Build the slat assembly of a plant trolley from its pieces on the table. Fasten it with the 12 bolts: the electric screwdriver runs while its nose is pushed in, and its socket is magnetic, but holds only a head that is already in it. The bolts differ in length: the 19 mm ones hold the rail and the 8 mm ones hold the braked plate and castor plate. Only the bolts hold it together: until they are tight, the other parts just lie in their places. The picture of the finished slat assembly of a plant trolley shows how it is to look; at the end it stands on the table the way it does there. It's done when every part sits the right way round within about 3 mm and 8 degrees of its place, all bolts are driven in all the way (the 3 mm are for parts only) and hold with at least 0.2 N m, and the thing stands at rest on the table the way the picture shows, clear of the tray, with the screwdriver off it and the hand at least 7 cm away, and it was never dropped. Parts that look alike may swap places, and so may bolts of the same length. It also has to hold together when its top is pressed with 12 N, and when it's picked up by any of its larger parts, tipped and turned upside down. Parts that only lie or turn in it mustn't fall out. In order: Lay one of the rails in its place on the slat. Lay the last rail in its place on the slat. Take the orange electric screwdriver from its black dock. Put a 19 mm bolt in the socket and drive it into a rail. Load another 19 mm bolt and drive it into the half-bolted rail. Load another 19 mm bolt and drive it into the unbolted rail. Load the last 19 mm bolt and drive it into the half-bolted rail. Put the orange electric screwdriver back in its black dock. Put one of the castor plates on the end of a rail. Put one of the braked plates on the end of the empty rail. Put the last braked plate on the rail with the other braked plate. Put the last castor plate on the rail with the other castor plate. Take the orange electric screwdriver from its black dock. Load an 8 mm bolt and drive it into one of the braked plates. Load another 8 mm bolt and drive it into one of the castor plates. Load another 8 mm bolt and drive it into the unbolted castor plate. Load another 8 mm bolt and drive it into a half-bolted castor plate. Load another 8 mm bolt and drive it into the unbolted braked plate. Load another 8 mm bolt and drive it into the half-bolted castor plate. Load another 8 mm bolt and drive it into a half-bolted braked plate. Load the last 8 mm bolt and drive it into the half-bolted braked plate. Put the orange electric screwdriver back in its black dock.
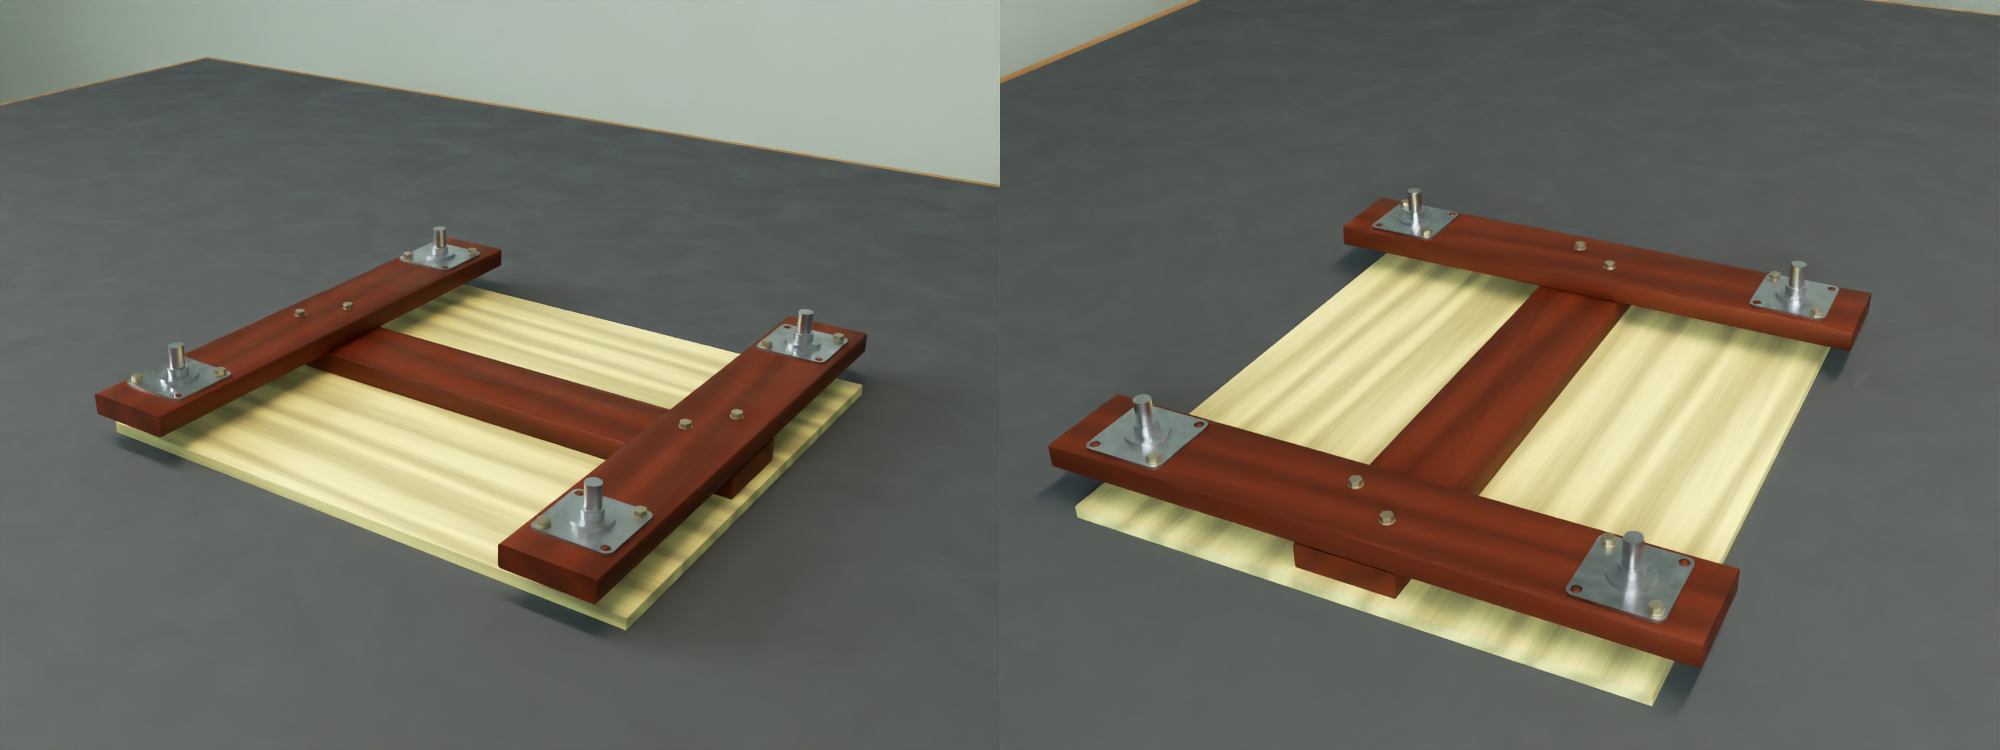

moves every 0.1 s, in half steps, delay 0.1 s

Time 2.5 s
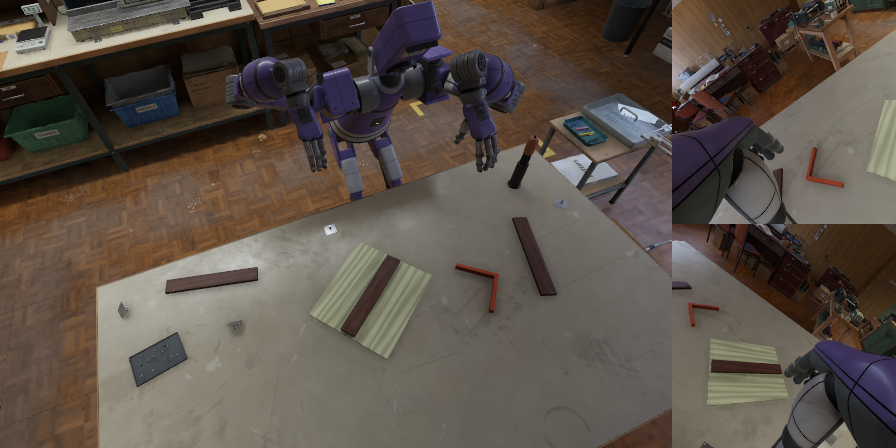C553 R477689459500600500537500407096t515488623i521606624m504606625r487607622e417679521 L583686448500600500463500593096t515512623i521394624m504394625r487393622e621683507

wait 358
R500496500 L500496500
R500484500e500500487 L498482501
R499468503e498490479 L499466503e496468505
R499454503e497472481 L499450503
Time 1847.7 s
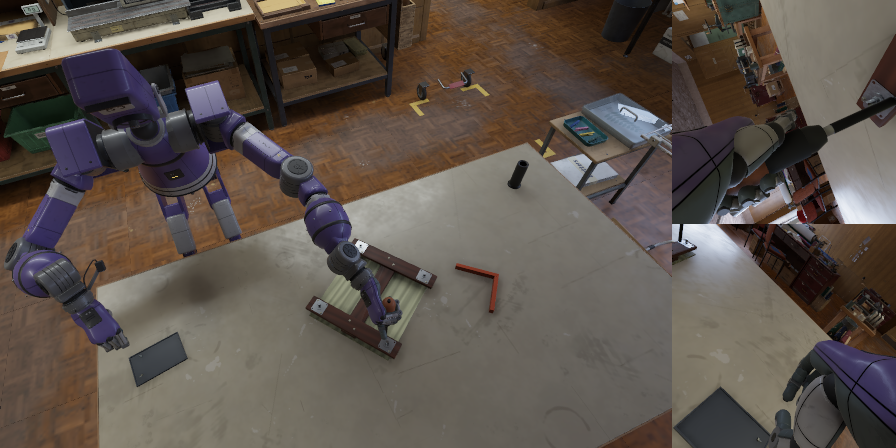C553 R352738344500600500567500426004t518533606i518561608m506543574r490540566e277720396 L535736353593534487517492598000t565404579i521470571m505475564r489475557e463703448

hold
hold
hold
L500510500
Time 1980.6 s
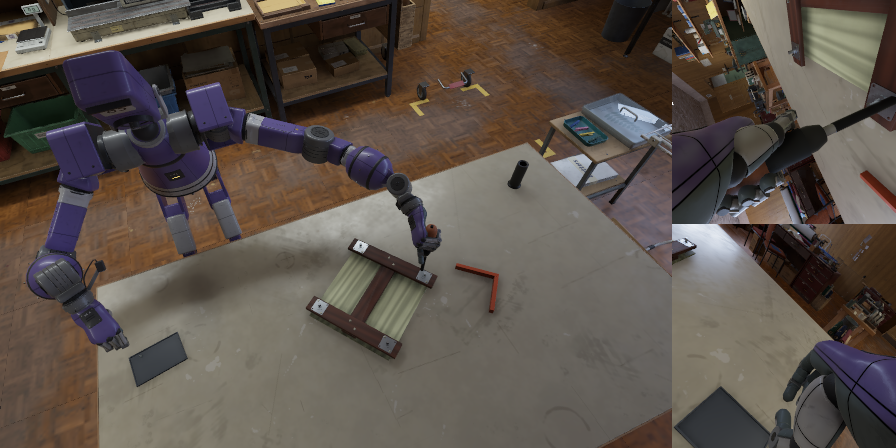C553 R352738344499600500567501426004t518533606i518561608m506543574r490540566e287731398 L568735404587534464541491591000t565404579i521470571m505474564r489475556e477704483

L497498504
hold
L499498503
hold
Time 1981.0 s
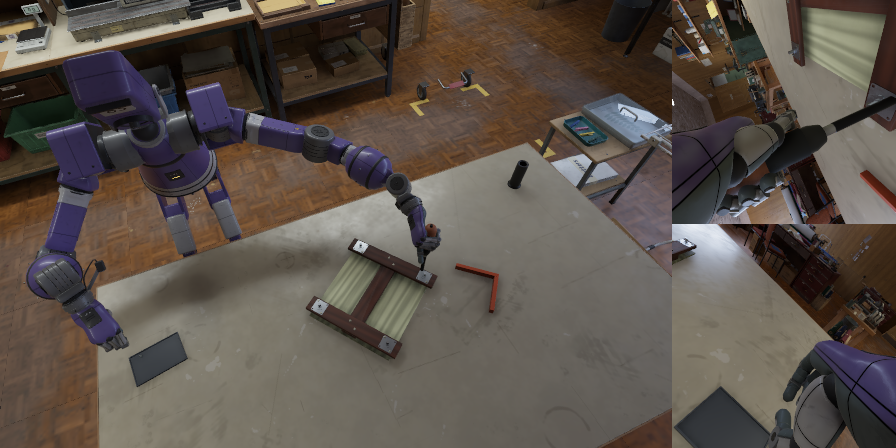C553 R352738344499600500567501426004t518533606i518561608m506543574r490540566e287731398 L568735404587533464541492591000t565404579i521470571m505474564r489475556e477704485

L500498500
L501500497
L500500496
hold
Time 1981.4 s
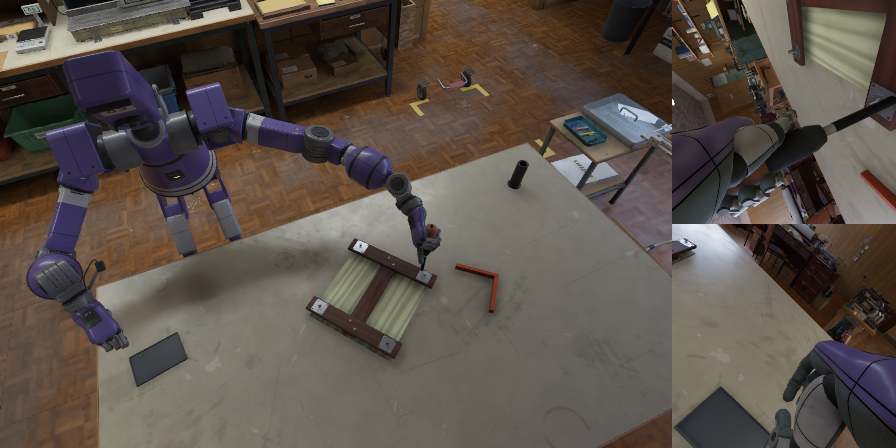C553 R352738344499600500567501426004t518533606i518561608m506543574r490540566e287731398 L568735404587533464541492591000t565404579i521470571m505474564r489475556e477704484

hold
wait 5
L500502500
L500506500
L499508498
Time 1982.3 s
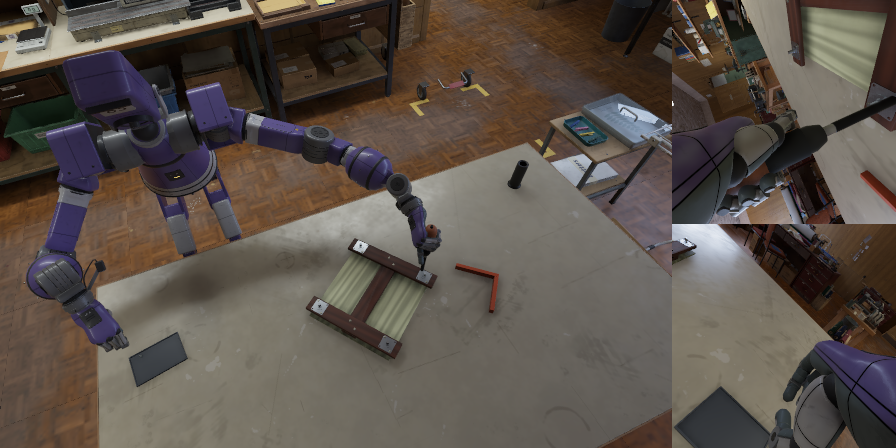C553 R352738344499600500567501426004t518533606i518561608m506543574r490540566e287731398 L568735404587533464541491591000t565404579i521470571m505474564r489475556e477704483

L500512500
L500512500
L500512500
hold
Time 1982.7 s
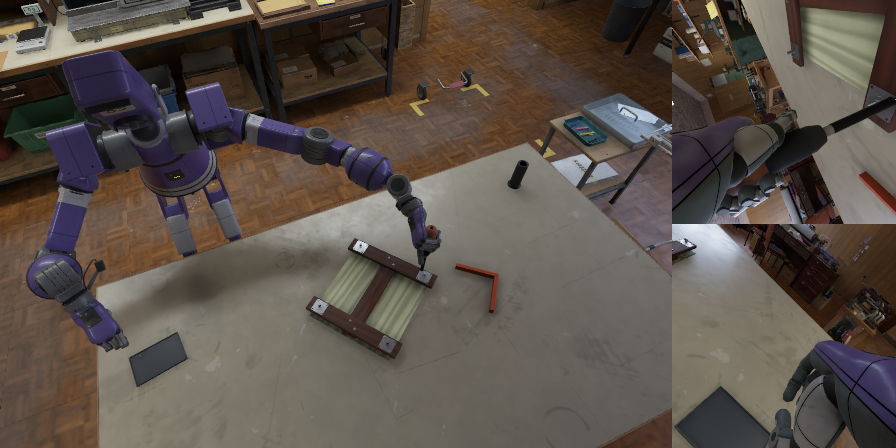C553 R352738344499600500567500426004t518533606i518561608m506543574r490540566e287731398 L568736404587534464541492591000t565404579i521470571m505474564r489475556e477704482

hold
hold
hold
hold
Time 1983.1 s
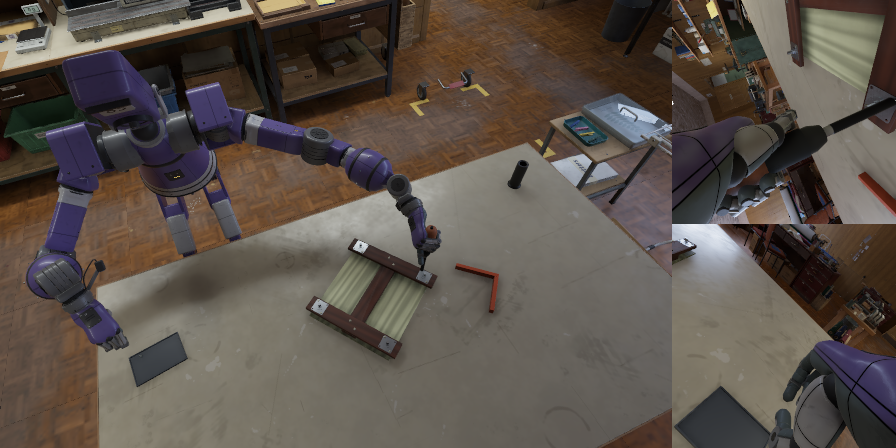C553 R352738344499600500567500426004t518533606i518561608m506543574r490540566e287731398 L568736404587534464541492591000t565404579i521470571m505474563r489475556e477704482

hold
hold
hold
hold
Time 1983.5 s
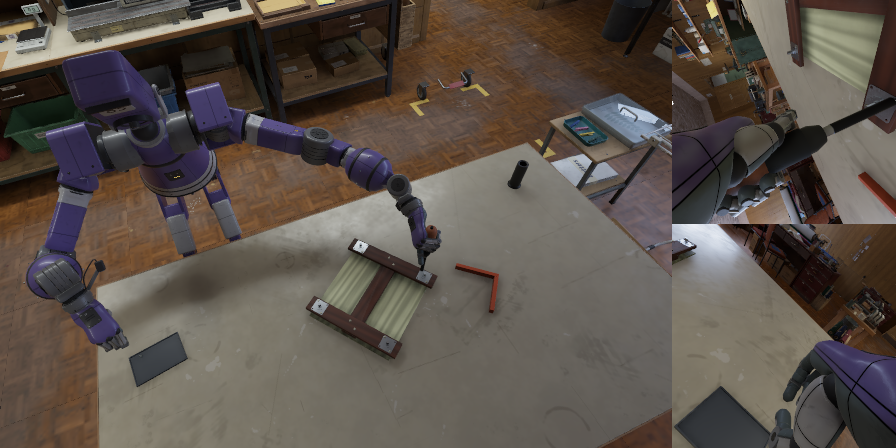C553 R352738344499600500567500426004t518533606i518561608m506543574r490540566e287731398 L568736404587534464541492591000t565404579i521470571m505474563r489475556e477704482

hold
hold
hold
L500510500
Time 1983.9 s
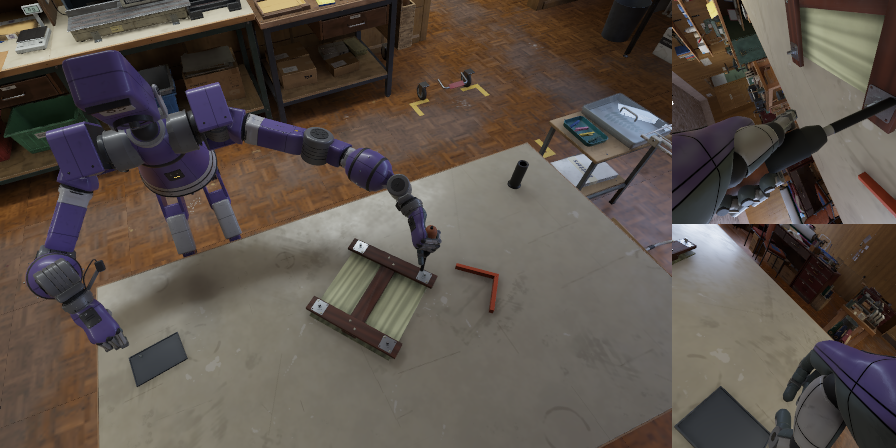C553 R352738344499600500567500426004t518533606i518561608m506543574r490540566e287731398 L568736404587534464541492591000t565404579i521470571m505474563r489475556e477704482

hold
hold
hold
L499510498
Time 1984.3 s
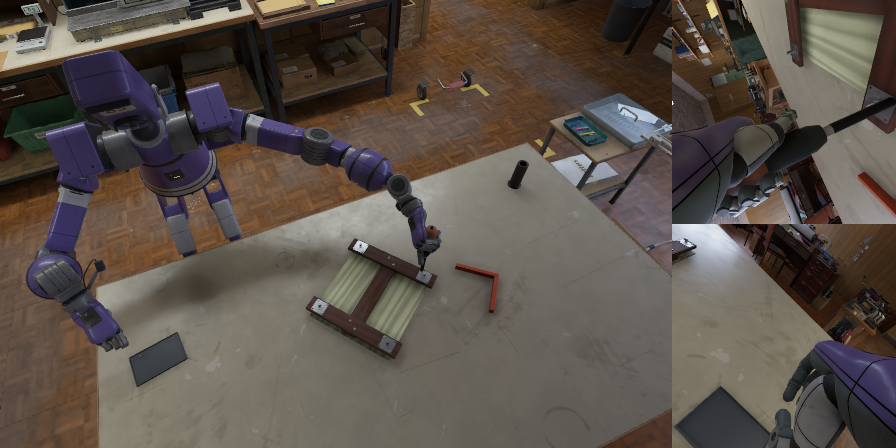C553 R352738344499600500567500426004t518533606i518561608m506543574r490540566e287731398 L568736404587534464541492591000t565404579i521470571m505474563r489475556e476704482

hold
hold
hold
hold
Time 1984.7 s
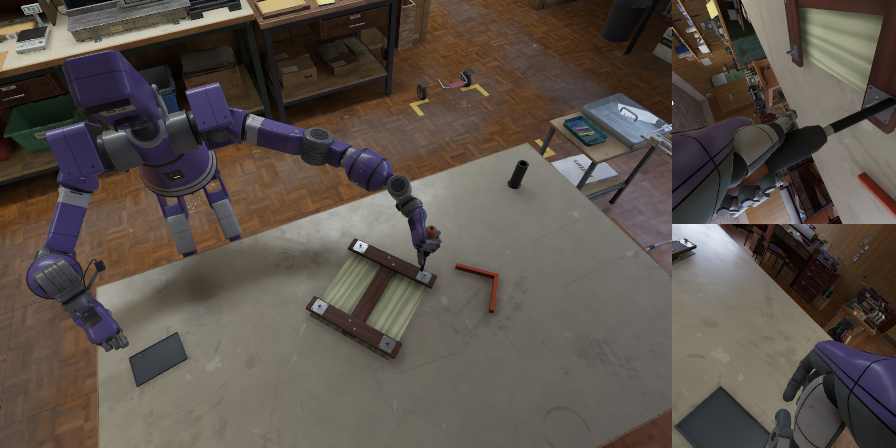C553 R352738344499600500567500426004t518533606i518561608m506543574r490540566e287731398 L568736404587534464541492591000t565404579i521470571m505474563r489475556e476705482

hold
hold
hold
L499510498
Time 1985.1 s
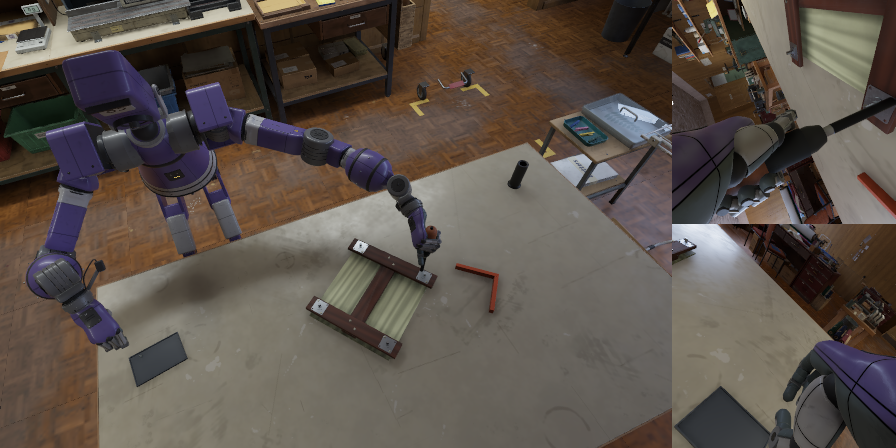C553 R352738344499600500567500426004t518533606i518561608m506543574r490540566e287731398 L568737404587534464541492591000t565404579i521470571m505474563r489475556e476705482

hold
hold
L499510498
hold
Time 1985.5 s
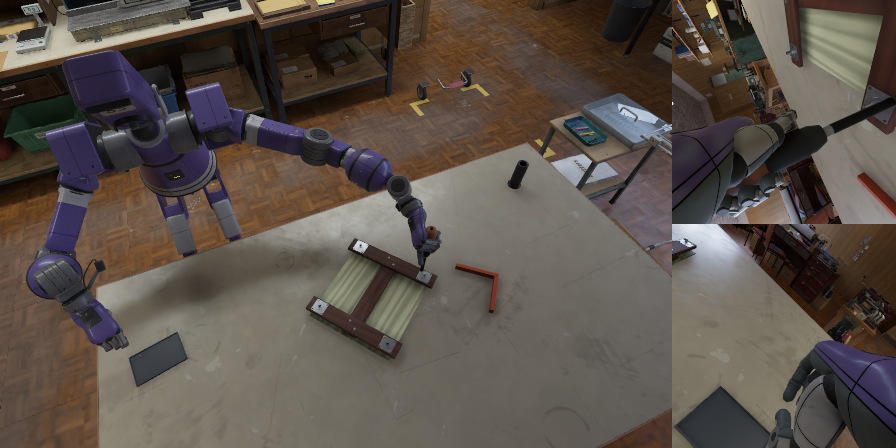C553 R352738344499600500567500426004t518533606i518561608m506543574r490540566e287731398 L568737404587534464541492591000t565404579i521470571m505474563r489475556e476705482

hold
hold
hold
Lr500497496
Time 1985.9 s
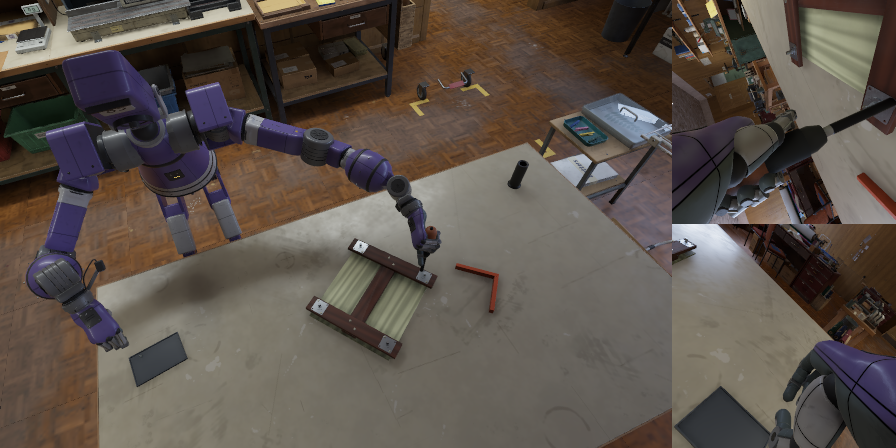C553 R352738344499600500567500426004t518533606i518561608m506543574r490540566e287731398 L568737404587534464541492591000t564404579i521471570m505475563r489475555e476705482

hold
hold
hold
hold
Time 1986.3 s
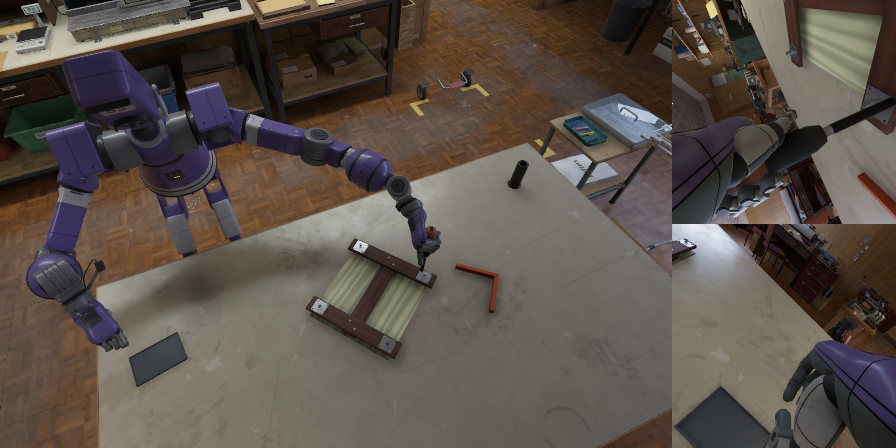C553 R352738344499600500567500426004t518533606i518561608m506543574r490540566e287731398 L568737404587534464541492591000t565404579i521470571m505475563r489475556e476705482

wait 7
L500506500
L500504500
L500502500
L499502498
L499502498
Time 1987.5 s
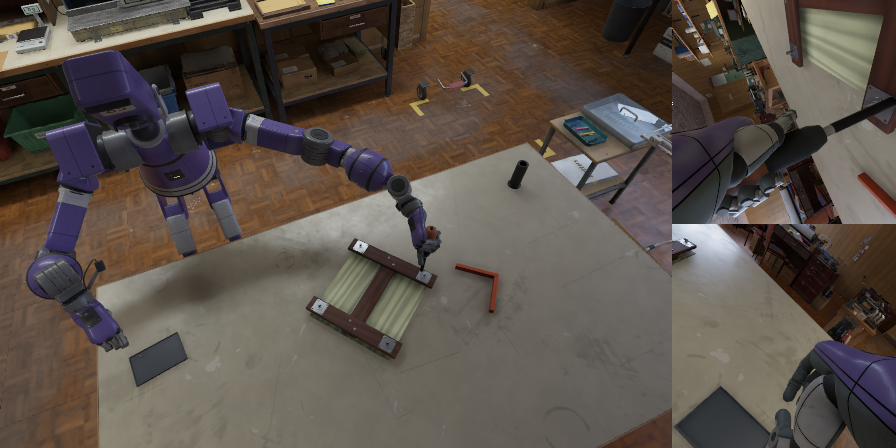C553 R352738344499600500567500426004t518533606i518561608m506543574r490540566e287731398 L568736404587534464541492591000t565404579i521470571m505475563r489475556e476704482

hold
hold
L500504500
hold
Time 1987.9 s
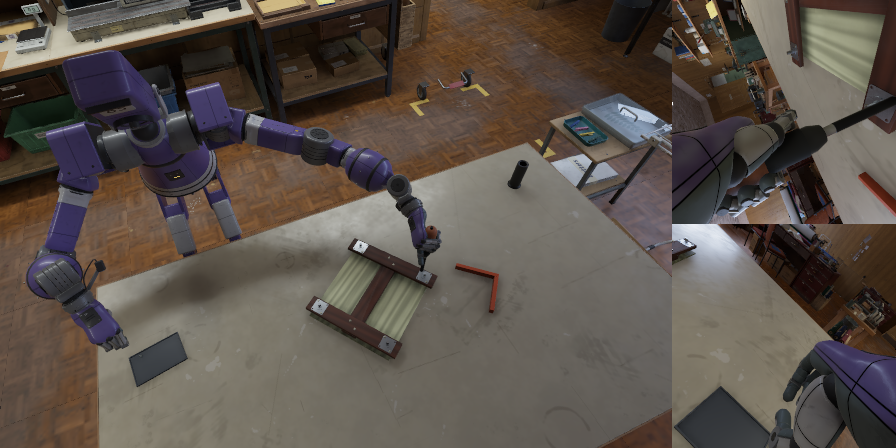C553 R352738344499600500567500426004t518533606i518561608m506543574r490540566e287731398 L568736404587534464541491591000t565404579i521470571m505475563r489475556e477704482

hold
hold
hold
hold
hold
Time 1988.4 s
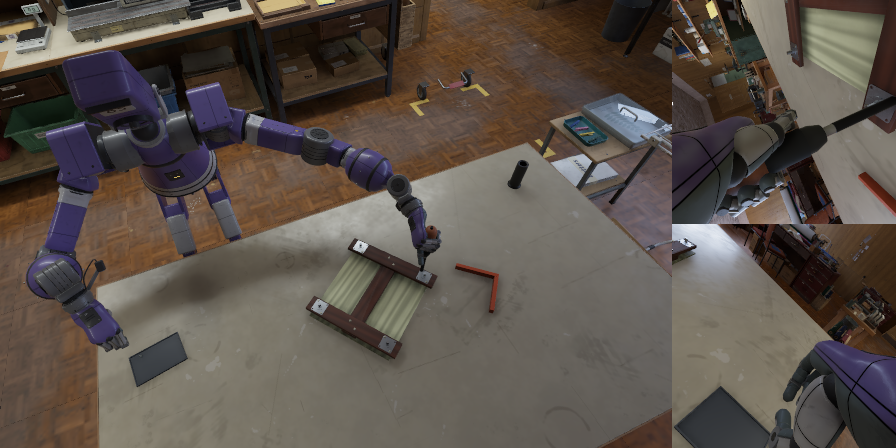C553 R352738344499600500567500426004t518533606i518561608m506543574r490540566e287731398 L568736404587534464541491591000t565404579i521470571m505475563r489475556e477704482

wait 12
L500502500
hold
L501500497
hold
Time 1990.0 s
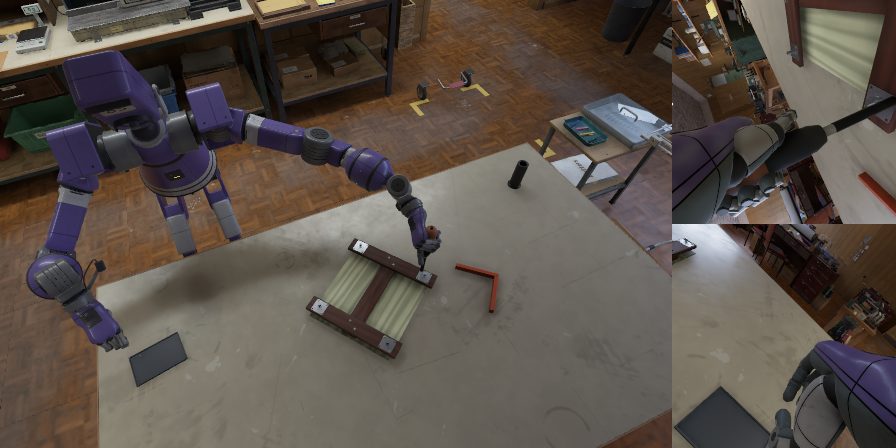C553 R352738344499600500567500426004t518533606i518561608m506543574r490540566e287731398 L568736404587534464541491591000t565404579i521470571m505475563r489475556e477704482

L500498500
L500498500
hold
hold
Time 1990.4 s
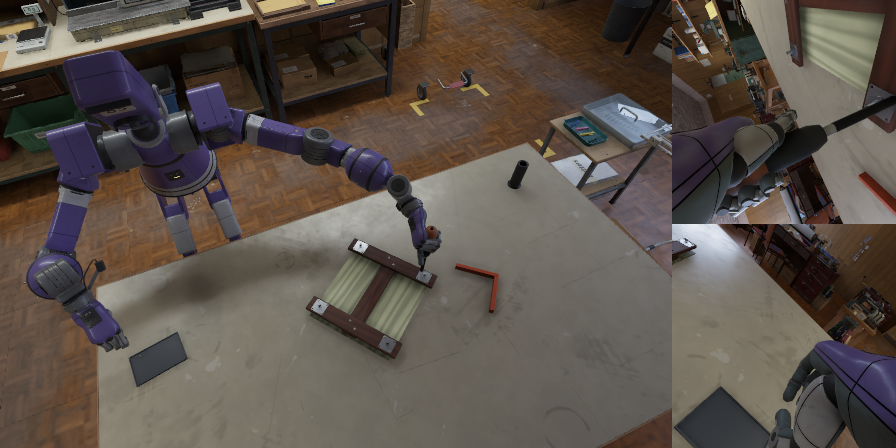C553 R352738344499600500567501426004t518533606i518561608m506543574r490540566e287731398 L568736403587534464541491591000t565404579i521470571m505475563r489475556e477704482

hold
hold
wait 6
L498498501
L497498504
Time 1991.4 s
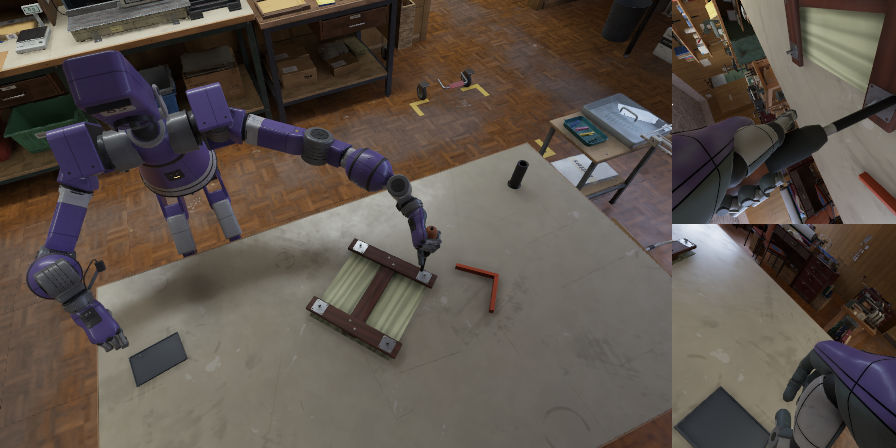C553 R352738344499600500567501426004t518533606i518561608m506543574r490540566e287731398 L568736403587534464541491591000t565404579i521470571m505475563r489475556e477704482

L497498504
hold
hold
hold
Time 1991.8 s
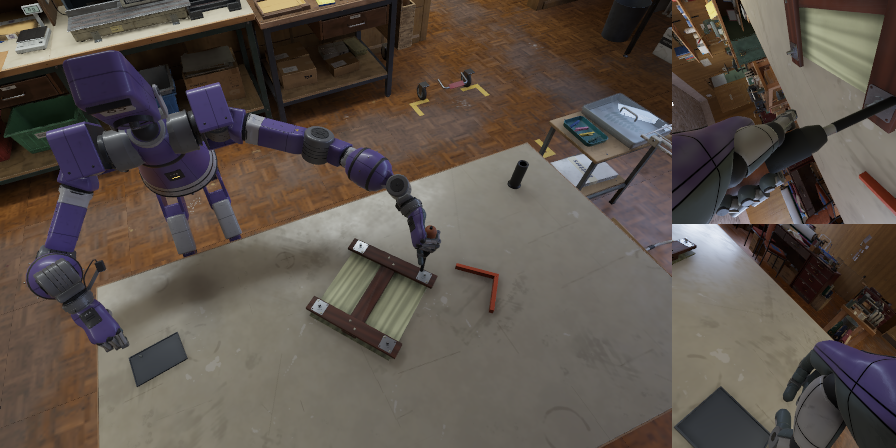C553 R352738344499600500567501426004t518533606i518561608m506543574r490540566e287731398 L568736404587533464541491591000t565404579i521470571m505474563r489475556e477704483

L499496503
hold
hold
L500496500
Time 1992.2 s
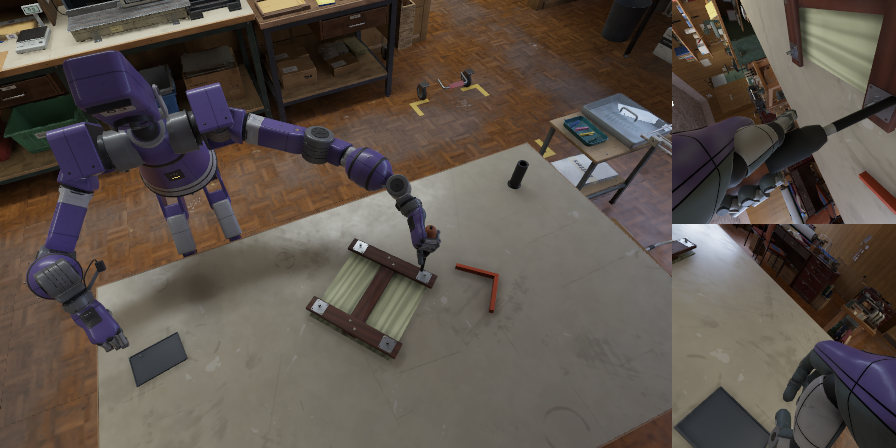C553 R352738344499600500567501426004t518533606i518561608m506543574r490540566e287731398 L568736404587533464541491591000t565404579i521470571m505474563r489475556e477704484

L500494500
hold
L498494501
hold
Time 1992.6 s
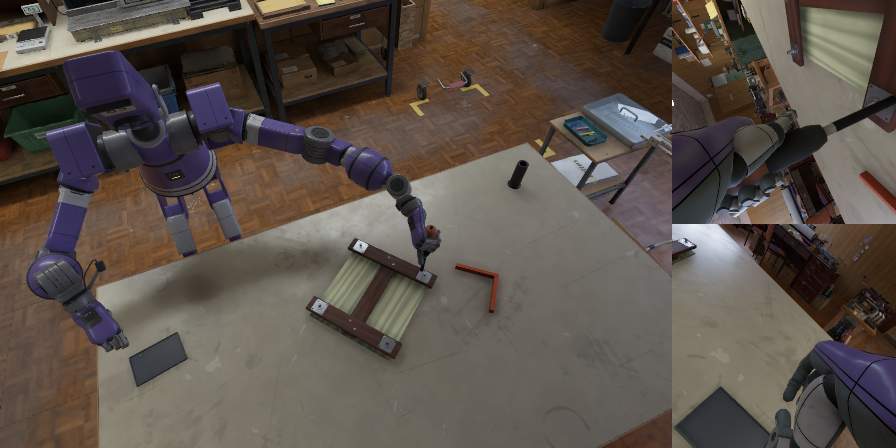C553 R352738344499600500567501426004t518533606i518561608m506543574r490540566e287731398 L568736404587533464541491591000t565404579i521470571m505474563r489475556e477704484

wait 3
L498496501
hold
L498494501
hold
hold
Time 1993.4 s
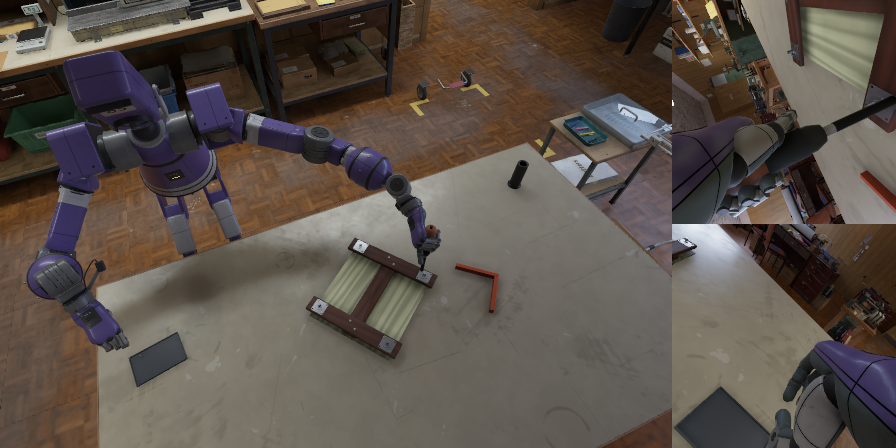C553 R352738344499600500567501426004t518533606i518561608m506543574r490540566e287731398 L568735404587533464541491591000t565404579i521470571m505474563r489475556e477704484

L500496500
hold
hold
hold
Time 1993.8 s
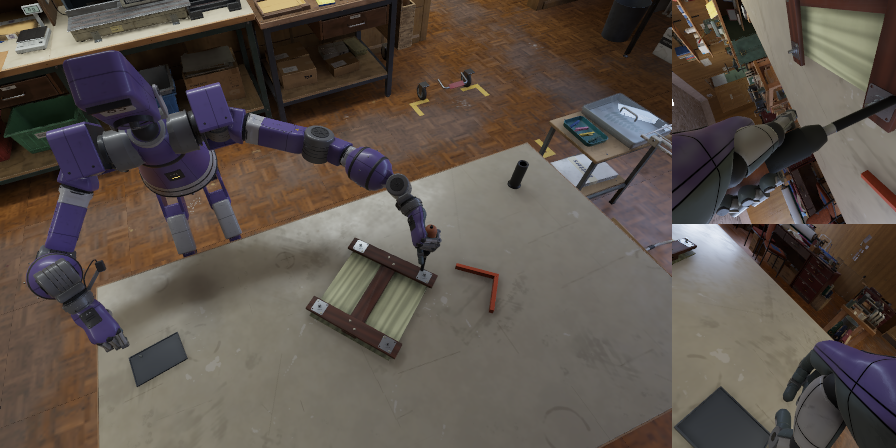C553 R352738344499600500567501426004t518533606i518561608m506543574r490540566e287731398 L568735404587533464541491591000t565404579i521470571m505474563r489475556e477704484

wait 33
L498498501
hold
L499500503
hold
L500504500
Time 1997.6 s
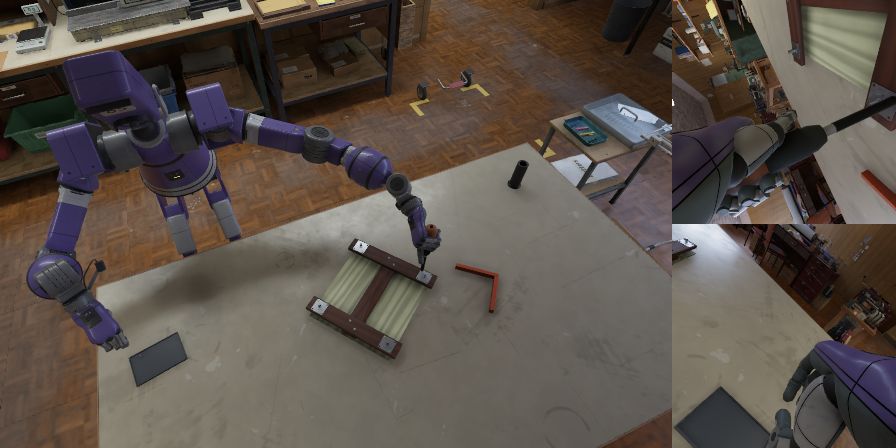C553 R352738344499600500567500426004t518533606i518561608m506543574r490540566e287731398 L568735404587533464541491591000t565404579i521470571m505474563r489475556e477704484

L499504498
hold
L498500501
hold
hold
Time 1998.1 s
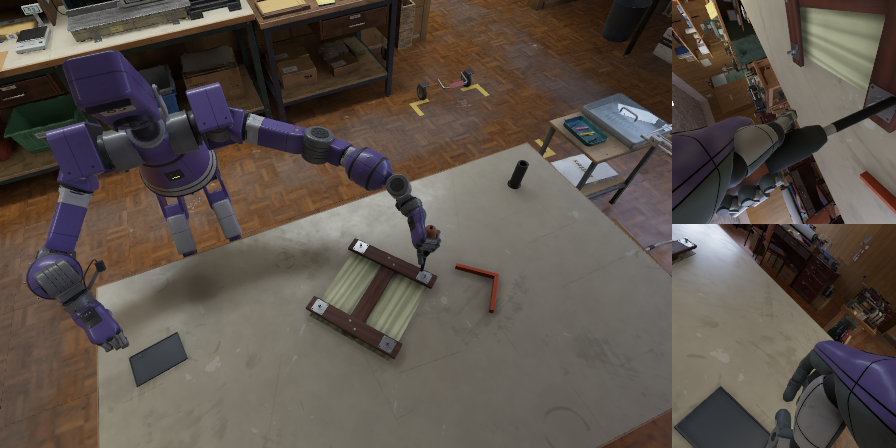C553 R352738344499600500567501426004t518533606i518561608m506543574r490540566e287731398 L568735404587533464541491591000t565404579i521470571m505474563r489475556e477704483

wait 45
L500500500
hold
hold
hold
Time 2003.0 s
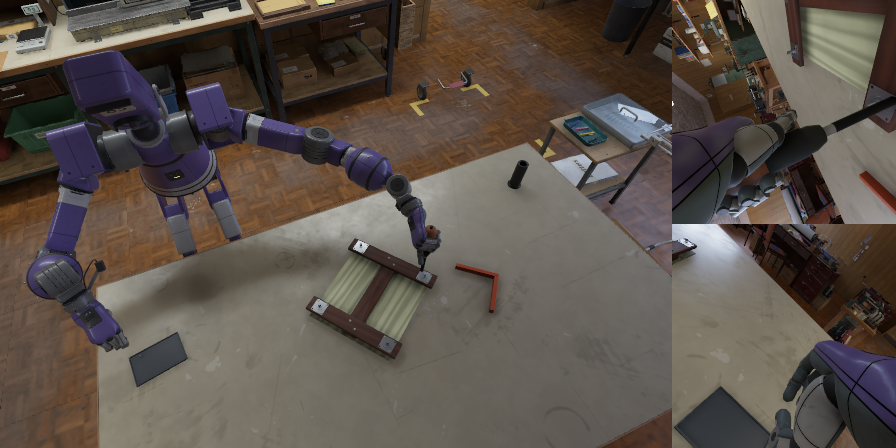C553 R352738344499600500567501426004t518533606i518561608m506543574r490540566e287731398 L568736404587533464541491591000t565404579i521470571m505474563r489475556e477704483

hold
L500496500
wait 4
L500498500
hold
hold
L498496501
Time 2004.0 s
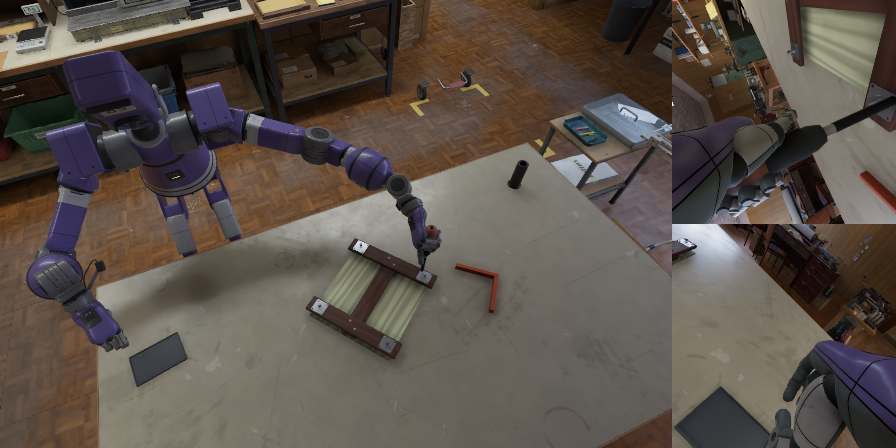C553 R352738344499600500567501426004t518533606i518561608m506543574r490540566e287731398 L568735404587533464541491591000t565404579i521470571m505474563r489475556e477704483

hold
L501498502
L501498502
hold
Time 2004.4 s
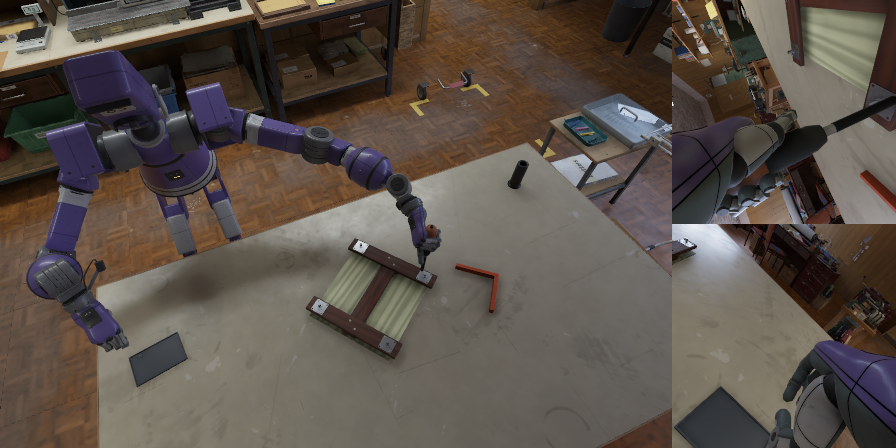C553 R352738344499600500567501426004t518533606i518561608m506543574r490540566e287731398 L568735404587533464541491591000t565404579i521470571m505474563r489475556e477704483

hold
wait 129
L500492500
L498480501
L498462501
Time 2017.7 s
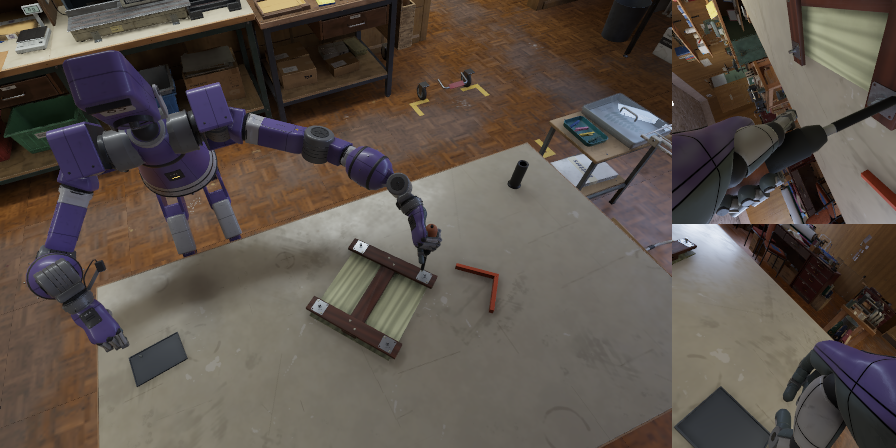C553 R352738344499600500567501426004t518533606i518561608m506543574r490540566e287731398 L568734404587533464541491591000t565404579i521470571m505474563r489475556e477704483

L497444499
L486430494501502502500
L467420488501504502500
L441434482500504500500
